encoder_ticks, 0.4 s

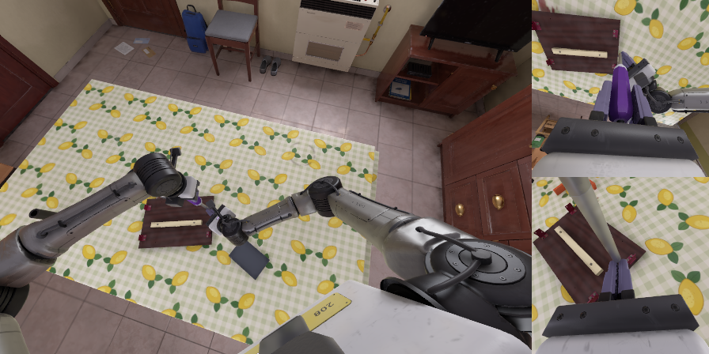R joints 36 10 -93 85 -23 -56 85, 443 95 108, 77 35 -54, 42 -91 0, 2. L joints 78 33 -95 110 76 -82 47, 460 104 315, 1 -1 -100, -52 -85 0, 29. Torso joints 510. Base. Camera 209 -27 873, 32 -17 -93, -48 -88 0
2452,2167,993,3019,1781,1408,3016,2,2933,2428,967,3302,2909,1115,2579,29,510,0,0,2048

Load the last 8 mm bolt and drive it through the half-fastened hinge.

2452,2167,993,3019,1780,1408,3016,14,2933,2429,968,3301,2911,1116,2578,0,510,0,0,2048
